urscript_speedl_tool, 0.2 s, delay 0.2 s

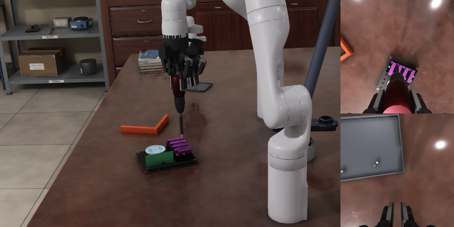R 47 699 2139, 9 99 -13, 85 -14 -51, 11. L -11 525 1602, 0 100 0, 63 0 -77, 37. Camera 1524, -2 36 93, 100 7 0

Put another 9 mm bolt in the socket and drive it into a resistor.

speedl(in_tool([0.096, -0.058, -0.007, 0.24, -0.01, 1.15]), a=5) # right
rq_move(223) # right
speedl(in_tool([0.000, 0.000, 0.000, 0.00, 0.00, 0.00]), a=5) # left
rq_move(255) # left
